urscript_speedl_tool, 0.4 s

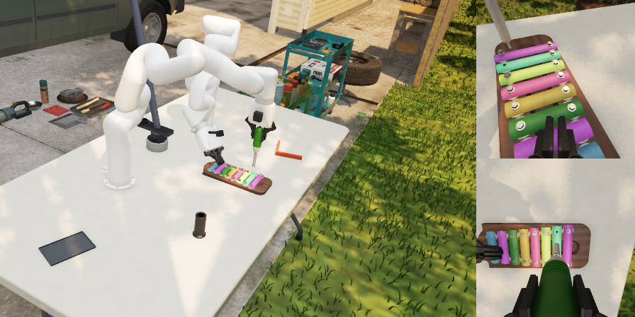R 184 784 1599, 1 100 4, 90 1 -43, 35. L 34 951 1644, 58 57 -58, -71 0 -70, 4. Camera 1010, 6 49 87, 99 -12 0

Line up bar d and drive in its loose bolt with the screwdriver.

speedl(in_tool([0.040, 0.003, 0.047, 0.00, 0.00, 0.00]), a=5) # right
rq_move(182) # right
speedl(in_tool([0.000, 0.000, 0.000, 0.00, 0.00, 0.00]), a=5) # left
rq_move(235) # left
